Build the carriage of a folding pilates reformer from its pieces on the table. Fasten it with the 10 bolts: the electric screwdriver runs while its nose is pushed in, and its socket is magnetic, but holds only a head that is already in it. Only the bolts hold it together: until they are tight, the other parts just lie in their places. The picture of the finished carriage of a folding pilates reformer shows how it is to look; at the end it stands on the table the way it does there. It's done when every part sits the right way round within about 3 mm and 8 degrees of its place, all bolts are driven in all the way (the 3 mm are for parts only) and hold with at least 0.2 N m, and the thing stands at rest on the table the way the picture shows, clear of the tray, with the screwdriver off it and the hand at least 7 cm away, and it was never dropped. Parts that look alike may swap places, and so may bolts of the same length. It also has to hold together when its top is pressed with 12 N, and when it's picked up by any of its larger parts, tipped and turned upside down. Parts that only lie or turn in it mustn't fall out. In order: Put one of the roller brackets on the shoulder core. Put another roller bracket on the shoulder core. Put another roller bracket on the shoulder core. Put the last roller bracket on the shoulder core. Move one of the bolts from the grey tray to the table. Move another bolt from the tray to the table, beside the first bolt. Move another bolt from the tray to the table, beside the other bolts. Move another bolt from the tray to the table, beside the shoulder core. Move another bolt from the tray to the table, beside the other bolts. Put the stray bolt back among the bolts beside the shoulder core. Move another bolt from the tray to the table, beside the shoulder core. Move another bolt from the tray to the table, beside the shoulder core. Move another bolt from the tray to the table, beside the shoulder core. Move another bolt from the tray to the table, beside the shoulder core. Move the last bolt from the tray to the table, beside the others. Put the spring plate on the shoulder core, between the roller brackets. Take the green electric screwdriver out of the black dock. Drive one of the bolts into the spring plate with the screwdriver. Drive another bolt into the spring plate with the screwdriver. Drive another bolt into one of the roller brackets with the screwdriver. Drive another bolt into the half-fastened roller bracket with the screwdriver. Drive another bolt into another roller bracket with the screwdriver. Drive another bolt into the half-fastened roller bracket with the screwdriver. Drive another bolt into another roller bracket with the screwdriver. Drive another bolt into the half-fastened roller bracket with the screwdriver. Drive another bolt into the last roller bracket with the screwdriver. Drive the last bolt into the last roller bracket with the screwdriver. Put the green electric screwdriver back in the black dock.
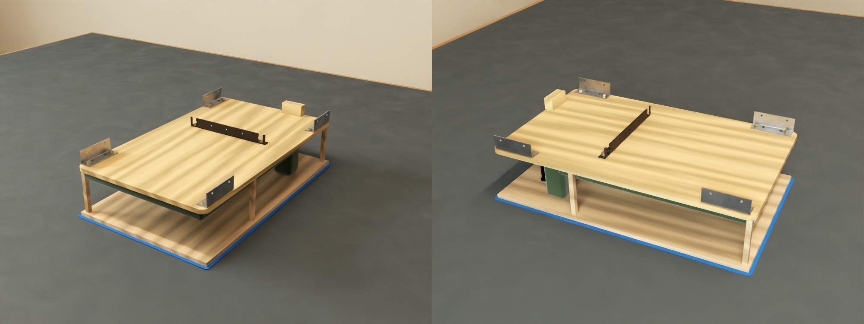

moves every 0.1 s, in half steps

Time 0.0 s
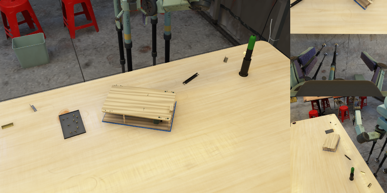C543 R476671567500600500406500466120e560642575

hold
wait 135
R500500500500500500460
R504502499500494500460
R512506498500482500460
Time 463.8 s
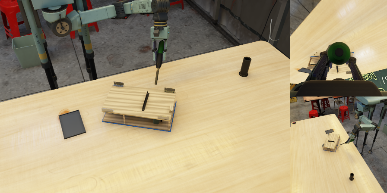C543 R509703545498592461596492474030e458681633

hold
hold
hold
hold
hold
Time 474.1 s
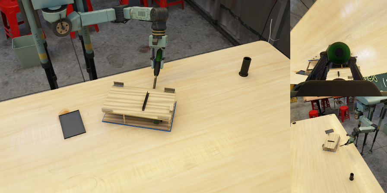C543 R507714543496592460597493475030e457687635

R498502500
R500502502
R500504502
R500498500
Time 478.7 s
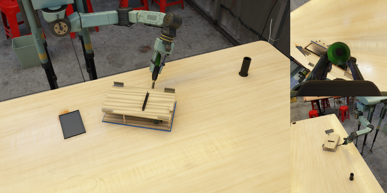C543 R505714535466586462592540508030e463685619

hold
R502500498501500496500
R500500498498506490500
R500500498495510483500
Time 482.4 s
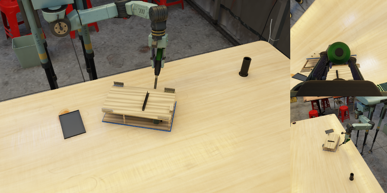C543 R507705534500598480596495473030e463672620

hold
hold
hold
hold
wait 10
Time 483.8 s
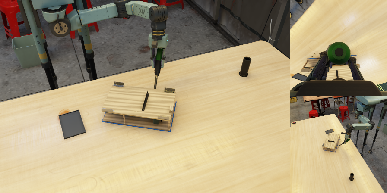C543 R507705534500598480596495473030e463672620

hold
hold
hold
hold
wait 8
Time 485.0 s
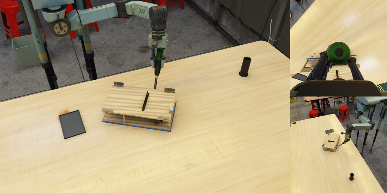C543 R507705534500598480596495473030e463672620

R500502500
R500506500
R500508500
R500506502
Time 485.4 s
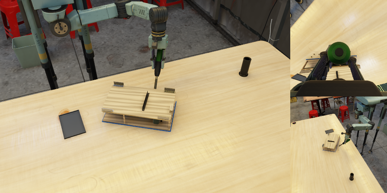C543 R507707534500598480596495473030e463673620

R500504502
R498502500
R498504500
R498504500
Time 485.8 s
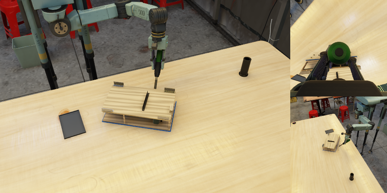C543 R507708534500598480596495473030e463673621

R500504500
R500498498
hold
hold
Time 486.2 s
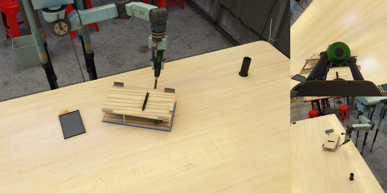C543 R507708534500598480596495473030e463674621

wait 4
R500498502
R500496502
R502490502
R502482500502502498500
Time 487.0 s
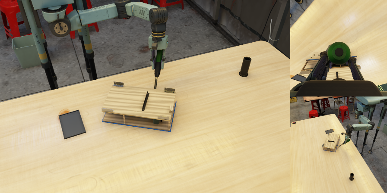C543 R508707534500598480596495473030e463673621

R503468495501510494500
R505448493502524486500
R508430486504544475500
R510416478506564464500
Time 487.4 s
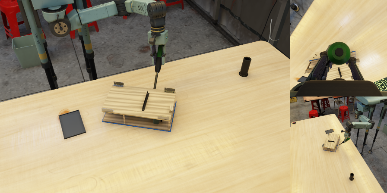C543 R509698533506598481589486457030e463668619

R506408466511578458500
R504404461517582455500
R493408446521584454500
R482428428525580455500
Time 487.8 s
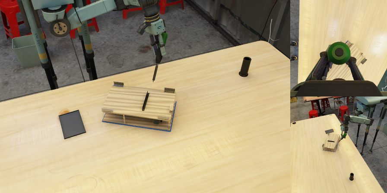C543 R509679525525595482544472415030e462656613

R471452410527576457500
R461470401528568461500
R458486406527558467500
R457496416526552471500
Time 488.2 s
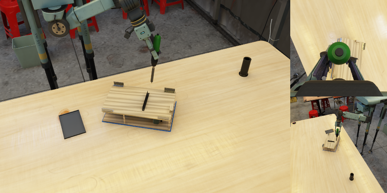C543 R502672505543589484491486401030e462647599

R465506437521538478500
R475510460512524488500
R486510478507514493500
R494510491
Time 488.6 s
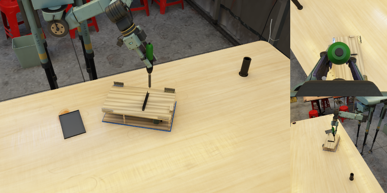C543 R497674495550585484470500404030e461645592

R499508496
hold
R500502500
hold
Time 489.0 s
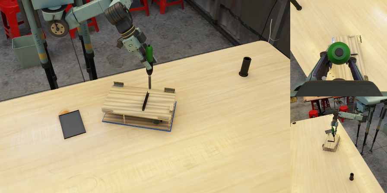C543 R497675495550585484470500405030e461646592

hold
hold
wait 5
R500498500
hold
